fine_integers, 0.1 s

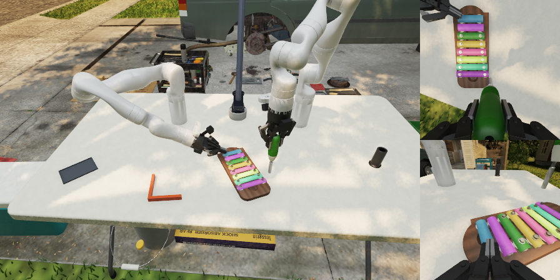R 352 -73 44, -7 89 -46, 100 8 0, 0. L 504 123 224, 0 0 -100, -41 91 0, 36. Camera 1209 -29 790, -78 -9 -62, -9 100 -3
35190,-7299,4354,-14785,-15957,-9039,0,50434,12279,22430,-6535,30703,-41,3583

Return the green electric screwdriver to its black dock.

35266,-7418,3830,-14918,-16019,-8957,0,50098,17285,24012,-6584,30731,-78,2608
